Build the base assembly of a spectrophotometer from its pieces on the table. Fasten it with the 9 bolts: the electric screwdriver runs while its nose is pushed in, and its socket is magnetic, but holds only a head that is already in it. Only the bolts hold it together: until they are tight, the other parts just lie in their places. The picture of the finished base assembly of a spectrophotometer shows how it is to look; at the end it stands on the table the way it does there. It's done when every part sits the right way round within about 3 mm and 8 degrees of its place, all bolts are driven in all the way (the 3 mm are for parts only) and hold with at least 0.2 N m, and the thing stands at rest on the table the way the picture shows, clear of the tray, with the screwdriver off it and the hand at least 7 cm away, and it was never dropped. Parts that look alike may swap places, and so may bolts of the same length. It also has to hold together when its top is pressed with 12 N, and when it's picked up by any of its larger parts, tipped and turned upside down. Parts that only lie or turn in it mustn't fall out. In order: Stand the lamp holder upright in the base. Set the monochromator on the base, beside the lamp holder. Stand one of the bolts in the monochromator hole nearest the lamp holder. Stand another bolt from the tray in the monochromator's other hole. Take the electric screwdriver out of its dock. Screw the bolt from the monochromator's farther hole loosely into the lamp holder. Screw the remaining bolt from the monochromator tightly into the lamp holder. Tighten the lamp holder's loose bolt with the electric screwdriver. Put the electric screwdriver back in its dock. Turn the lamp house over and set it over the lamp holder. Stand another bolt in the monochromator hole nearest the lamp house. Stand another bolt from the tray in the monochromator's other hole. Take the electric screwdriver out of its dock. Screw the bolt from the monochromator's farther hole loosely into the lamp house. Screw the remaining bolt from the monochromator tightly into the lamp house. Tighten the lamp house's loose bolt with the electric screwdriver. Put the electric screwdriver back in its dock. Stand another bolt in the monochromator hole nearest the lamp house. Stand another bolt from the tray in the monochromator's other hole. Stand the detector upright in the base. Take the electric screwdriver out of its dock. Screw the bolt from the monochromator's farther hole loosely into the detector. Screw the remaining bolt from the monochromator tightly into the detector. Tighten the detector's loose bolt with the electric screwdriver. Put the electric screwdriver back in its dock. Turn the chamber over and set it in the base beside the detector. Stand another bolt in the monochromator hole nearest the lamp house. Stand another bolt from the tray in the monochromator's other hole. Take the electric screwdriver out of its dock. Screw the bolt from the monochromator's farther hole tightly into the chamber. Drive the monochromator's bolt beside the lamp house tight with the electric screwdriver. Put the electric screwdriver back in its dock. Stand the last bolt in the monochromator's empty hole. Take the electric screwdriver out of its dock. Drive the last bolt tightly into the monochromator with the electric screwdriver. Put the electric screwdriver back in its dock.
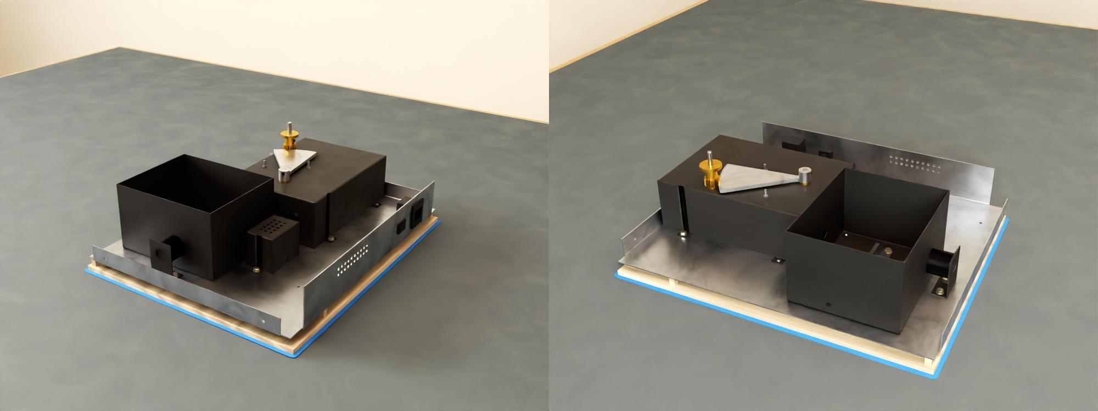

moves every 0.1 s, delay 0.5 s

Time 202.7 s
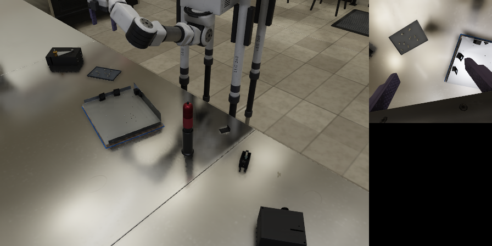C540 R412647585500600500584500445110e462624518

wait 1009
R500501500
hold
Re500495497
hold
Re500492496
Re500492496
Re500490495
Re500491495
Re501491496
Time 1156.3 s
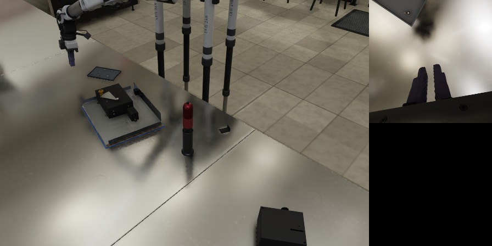C540 R366695585493599492549497413012e436595544

R534516510511509469500
R532517509511508469500
R528515508510506471500
R523512506509505474500
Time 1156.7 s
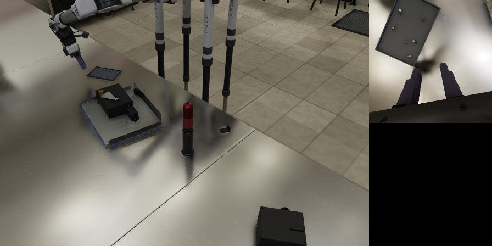C540 R379701590535594500532488406032e428603547

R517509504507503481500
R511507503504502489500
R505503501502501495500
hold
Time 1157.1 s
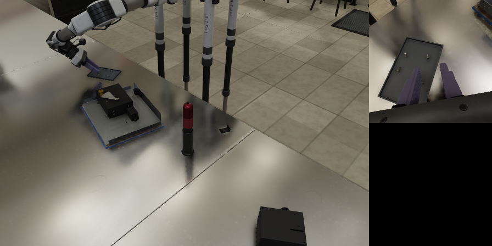C540 R392707593570571506517493402032e420620552

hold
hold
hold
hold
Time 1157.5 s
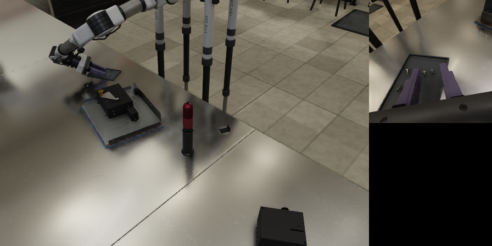C540 R400711596588547509510500400032e415632558

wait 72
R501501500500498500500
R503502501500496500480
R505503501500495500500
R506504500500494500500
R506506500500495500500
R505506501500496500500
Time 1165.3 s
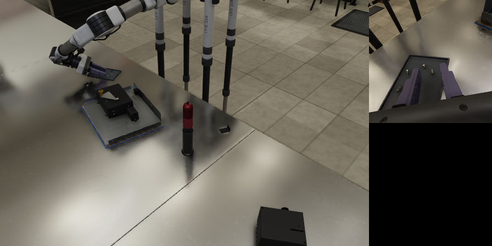C540 R400711596588546509510500401032e415633558

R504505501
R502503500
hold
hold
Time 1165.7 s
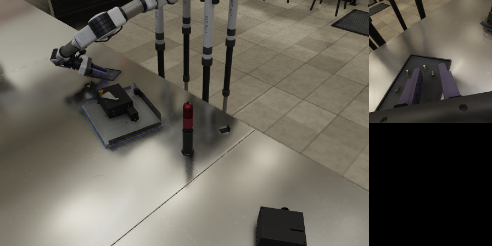C540 R401712596587546514516500401029e418634556

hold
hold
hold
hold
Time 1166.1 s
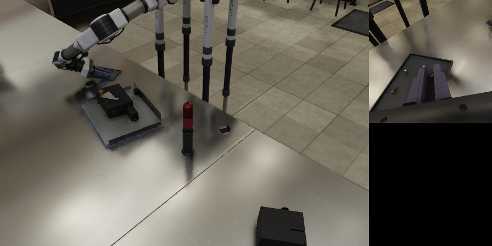C540 R403715596587546518521500402012e420635555

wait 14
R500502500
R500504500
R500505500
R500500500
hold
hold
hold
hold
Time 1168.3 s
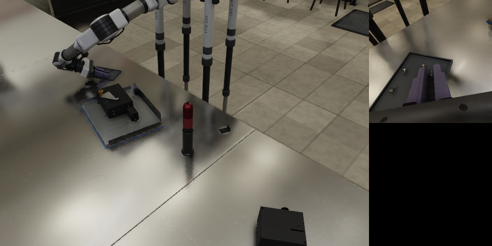C540 R403715596587546519521500402012e419636555

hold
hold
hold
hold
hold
